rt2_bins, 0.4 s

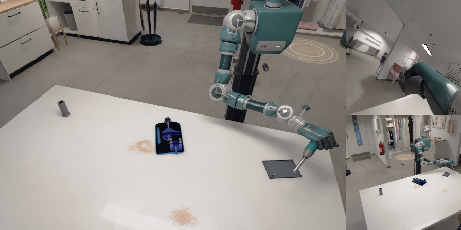R 577 183 177, 52 52 -67, 63 30 72, 0, tips 34 66 102, 21 42 64, 6 37 68, -9 29 67, -21 28 67. Base. Camera 1165 -444 886, -75 -1 -66, -2 100 0

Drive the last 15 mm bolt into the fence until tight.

0 142 140 105 105 151 96 255 128 128 128 128 128 128 128 128 128 128 128 128 128 128 128 128 128 128
